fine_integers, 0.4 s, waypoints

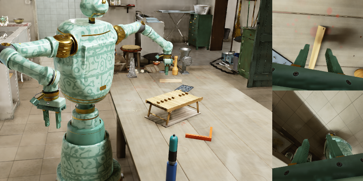R 337 -562 938, 0 0 -100, -96 -26 0, 44. L 204 739 842, 0 0 -100, -57 82 0, 41. Base. Camera 1243 -1329 1507, -51 79 -34, 84 55 2
33717,-56223,93809,24963,-19072,-9,4366,20416,73897,84192,-9352,29954,30,4086,0,0,0

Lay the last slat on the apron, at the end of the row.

33728,-56235,93795,24960,-19086,-36,4366,21607,74629,77279,-9214,29990,35,3475,-1,4,2
